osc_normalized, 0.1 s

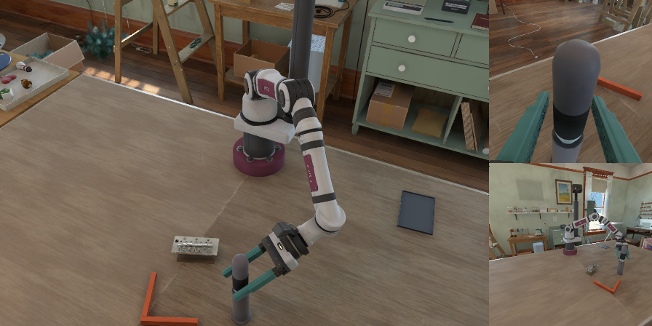R 536 195 906, 69 -58 -43, -64 -76 0, 50. Camera 989 457 1718, -66 -34 -67, -45 89 -1

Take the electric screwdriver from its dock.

[0.000, 0.000, 0.000, 0.000, 0.000, 0.000, -0.24]
